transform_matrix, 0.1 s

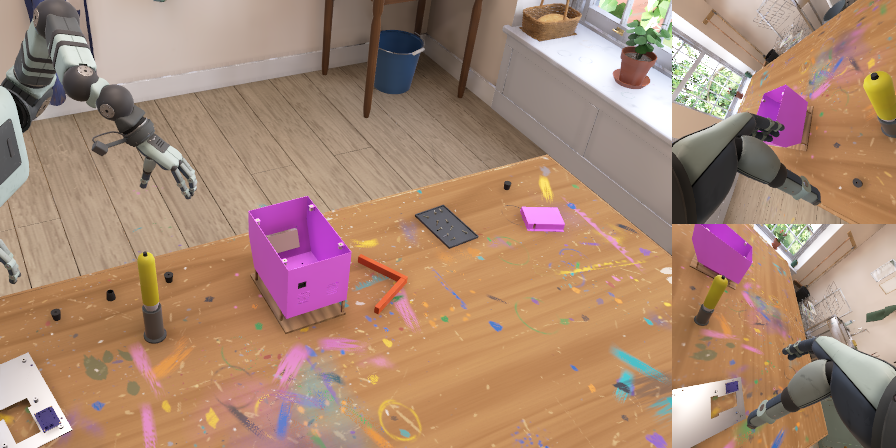R 388 -407 343, 0 0 -100, 100 0 0, 81, tips 13 -10 103, 20 87 105, 5 89 105, -9 34 56. L 537 -34 279, 0 0 -100, -100 0 0, 81, tips 13 10 103, 18 -89 104, 3 -89 105, -11 -90 102. Base. Camera 1102 -1177 1218, -14 76 -63, 97 23 7
right matrix: -0.004 1.000 -0.004 0.388 1.000 0.004 0.004 -0.407 0.004 -0.004 -1.000 0.343; gripper: 0.081; thumb: 0.013 -0.010 0.103; index: 0.020 0.087 0.105; middle: 0.005 0.089 0.105; ring: -0.009 0.034 0.056
left matrix: -0.004 -1.000 -0.001 0.537 -1.000 0.004 0.002 -0.034 -0.002 0.001 -1.000 0.279; gripper: 0.081; thumb: 0.013 0.010 0.103; index: 0.018 -0.089 0.104; middle: 0.003 -0.089 0.105; ring: -0.011 -0.090 0.102
base: 0.000 0.000 0.000

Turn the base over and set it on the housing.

right matrix: -0.047 0.998 -0.041 0.390 0.999 0.048 0.008 -0.405 0.010 -0.040 -0.999 0.331; gripper: 0.070; thumb: 0.013 -0.002 0.104; index: 0.020 0.077 0.106; middle: 0.005 0.080 0.105
left matrix: -0.003 -1.000 -0.001 0.537 -1.000 0.003 0.002 -0.034 -0.002 0.001 -1.000 0.280
